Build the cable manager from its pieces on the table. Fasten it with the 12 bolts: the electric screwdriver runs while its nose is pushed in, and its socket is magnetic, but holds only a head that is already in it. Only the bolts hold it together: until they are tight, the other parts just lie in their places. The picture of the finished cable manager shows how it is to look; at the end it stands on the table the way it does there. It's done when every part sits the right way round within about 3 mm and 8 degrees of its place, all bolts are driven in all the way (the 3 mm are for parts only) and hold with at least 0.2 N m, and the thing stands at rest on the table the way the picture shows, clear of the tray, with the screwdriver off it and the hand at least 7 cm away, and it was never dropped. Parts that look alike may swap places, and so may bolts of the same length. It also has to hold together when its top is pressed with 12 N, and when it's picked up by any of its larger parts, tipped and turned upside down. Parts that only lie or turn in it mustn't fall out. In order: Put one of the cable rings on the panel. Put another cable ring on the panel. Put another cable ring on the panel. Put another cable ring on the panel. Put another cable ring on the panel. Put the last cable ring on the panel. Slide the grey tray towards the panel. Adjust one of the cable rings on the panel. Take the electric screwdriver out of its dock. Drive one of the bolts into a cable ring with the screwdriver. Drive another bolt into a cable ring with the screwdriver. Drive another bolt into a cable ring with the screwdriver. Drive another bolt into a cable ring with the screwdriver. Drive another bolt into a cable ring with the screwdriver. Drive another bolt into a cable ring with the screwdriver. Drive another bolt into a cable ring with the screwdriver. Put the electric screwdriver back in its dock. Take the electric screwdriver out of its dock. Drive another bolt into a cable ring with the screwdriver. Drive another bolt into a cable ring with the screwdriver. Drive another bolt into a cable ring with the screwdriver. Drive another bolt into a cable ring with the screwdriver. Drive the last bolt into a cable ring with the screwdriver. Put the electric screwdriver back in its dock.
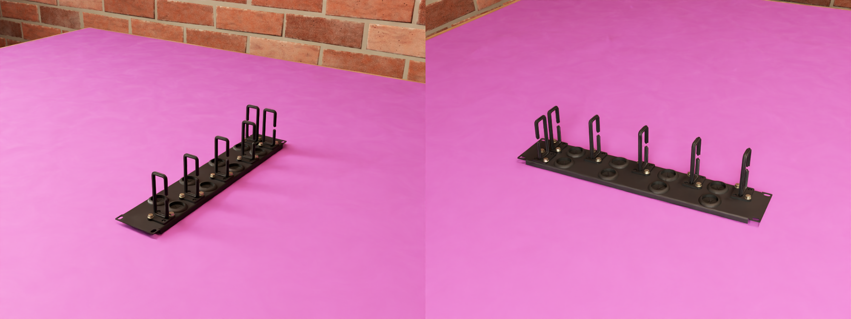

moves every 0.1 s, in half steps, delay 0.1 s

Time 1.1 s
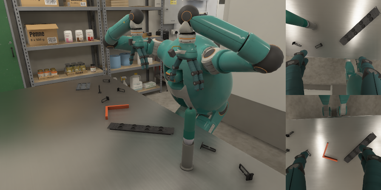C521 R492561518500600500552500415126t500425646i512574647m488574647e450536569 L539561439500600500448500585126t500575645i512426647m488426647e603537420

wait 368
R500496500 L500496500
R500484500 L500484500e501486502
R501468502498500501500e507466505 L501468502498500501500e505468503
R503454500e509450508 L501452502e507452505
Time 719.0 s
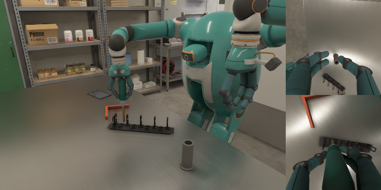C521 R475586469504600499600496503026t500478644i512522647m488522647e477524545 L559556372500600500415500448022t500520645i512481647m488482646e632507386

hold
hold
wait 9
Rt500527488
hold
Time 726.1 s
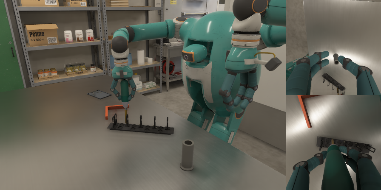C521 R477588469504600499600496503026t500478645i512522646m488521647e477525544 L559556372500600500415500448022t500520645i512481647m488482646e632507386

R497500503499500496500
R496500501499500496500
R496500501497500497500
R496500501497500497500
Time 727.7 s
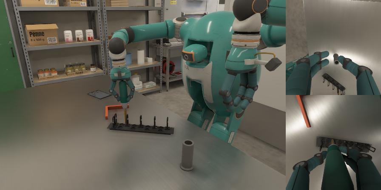C521 R476589469507600497600493503026t500478645i512521646m488521647e477527546 L559556372500600500415500448022t500520645i512481647m488482646e632507386

R501506502
R501508502
hold
hold
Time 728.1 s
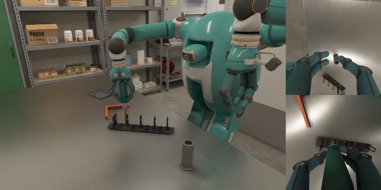C521 R476589469507600497600493503026t500478645i512521646m488521647e477527546 L559556372500600500415500448022t500520645i512481647m488482646e632507386

R498508501
hold
R501508502
R501508502
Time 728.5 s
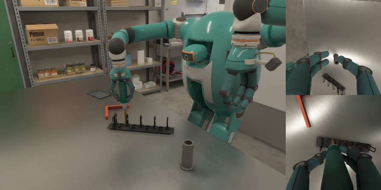C521 R476589469507600497600493503026t500478645i512521646m488521647e477527546 L559556372500600500415500448022t500520645i512481647m488482646e632507386

hold
R500508503
hold
hold
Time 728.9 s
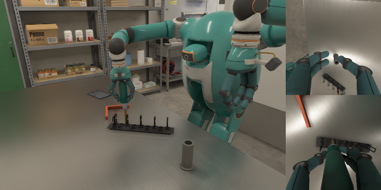C521 R476590470507600497600493503026t500478645i512521646m488521647e477527546 L559556372500600500415500448022t500520645i512481647m488482646e632507386

R500510500
hold
hold
R501510502
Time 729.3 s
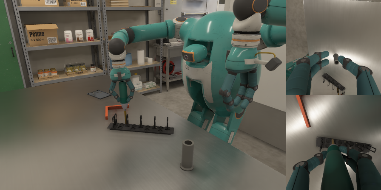C521 R476590469507600497600493503026t500478645i512521646m488521647e477527546 L559556372500600500415500448022t500520645i512481647m488482646e632507386

hold
hold
hold
R500510500t500526489
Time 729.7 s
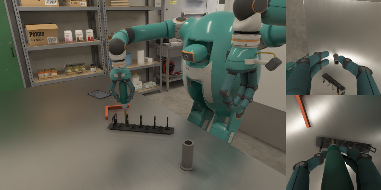C521 R476590469507600497600493503026t500478645i512521646m488521647e477527546 L559556372500600500415500448022t500520645i512481647m488482646e632507386

hold
hold
hold
R501508502
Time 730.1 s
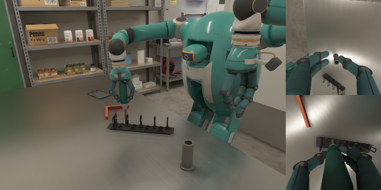C521 R476590469507600497600493503026t500478645i512521646m488521647e477528546 L559556372500600500415500448022t500520645i512481647m488482646e632507386

hold
hold
R501510502
hold
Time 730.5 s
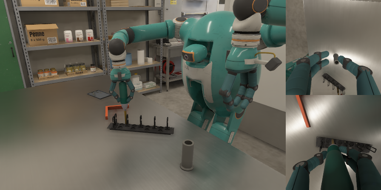C521 R476590469507600497600493503026t500478645i512521646m488521647e477528546 L559556372500600500415500448022t500520645i512481647m488482646e632507386

Ri500477491
hold
hold
hold
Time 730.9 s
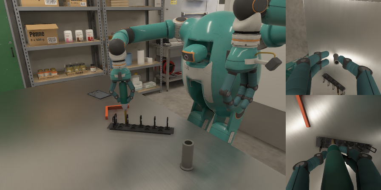C521 R476590469507600497600493503026t500478645i512521646m488521647e477528546 L559556372500600500415500448022t500520645i512481647m488482646e632507386

hold
hold
hold
hold
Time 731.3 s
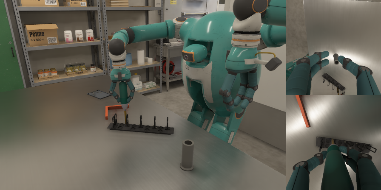C521 R476590469507600497600493503026t500478645i512521646m488521647e477528546 L559556372500600500415500448022t500520645i512481647m488482646e632507386

R501506502
R498504501500500497500
R497500503499500496500
R493498504499500493500
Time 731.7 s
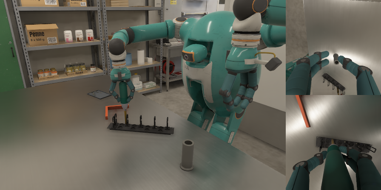C521 R476590469508600497600492503026t500478645i512521646m488521647e477527546 L559556372500600500415500448022t500520645i512481647m488482646e632507386

R484500506499500486500
R474502506496500480500
R467504507495500475500
R465504508496500473500
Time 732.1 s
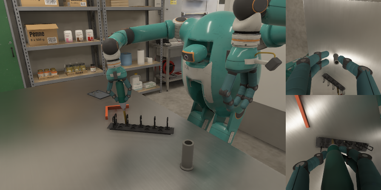C521 R473589470517598495599483503026t500478645i512521646m488521647e476529547 L559556372500600500415500448022t500520645i512481647m488482646e632507386

R467506507496500473500
R468508505494500474500
R474508503496500480500
R481506502497500487500
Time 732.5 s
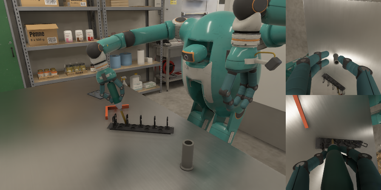C521 R466591472536593492593464504026t500478645i512521646m488521647e478532544 L559555372500600500415500448022t500520645i512481647m488482646e632507386

R490500500498500494500
R493496501
R493492501
R490490503
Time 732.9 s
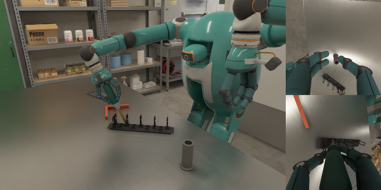C521 R463591472542590490591458504026t500477645i512521646m488521646e479533541 L559555372500600500415500448022t500520645i512481647m488482646e632507386

R490494503m500478491
R490496503
hold
hold
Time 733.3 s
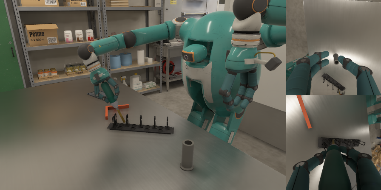C521 R461590473542590490591458504026t500477645i512521646m488521646e479532540 L559556372500600500415500448022t500520645i512481647m488482646e632507386

hold
hold
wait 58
R503492500501500502500
R507484499502500506500
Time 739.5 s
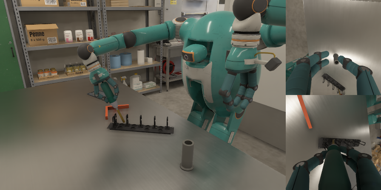C521 R461590472542590491591458504026t500477645i512521646m488521646e479532540 L559556372500600500415500448022t500520645i512481647m488482646e632507386

R515468496503500513500m500479491
R522454492505500522500
R526444497504500527500
R525440508504500527500
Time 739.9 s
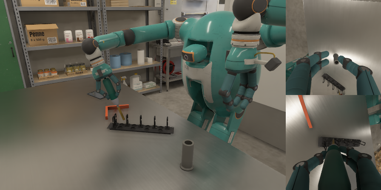C521 R464584472533594493594467504026t500477645i512521646m488520646e477528543 L559556372500600500415500448022t500520645i512481647m488482646e632507386

R506446523503498523500
R484458537503496516500
R464474553502494509500
R449484568501492504500
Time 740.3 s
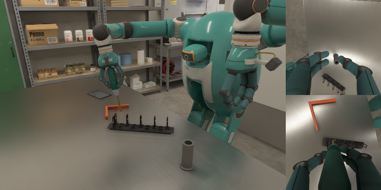C521 R465574476516599496599484504026t500477645i512521646m488520646e475520551 L559556372500600500415500448022t500520645i512481647m488482646e632507386

R443490575500492503500
R440490578498492501500
R444490577498492501500t500527488
R447490577500490503500
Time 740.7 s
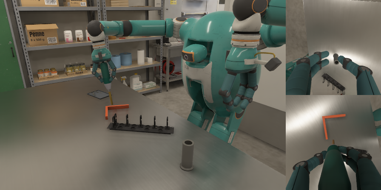C521 R451571494514599496599487511026t500477645i512521646m488520646e474518566 L559556372500600500415500448022t500520645i512481647m488482646e632507386

R453496578499490506500
R454498579499490506500
R457500580500490503500
R458500581500490503500
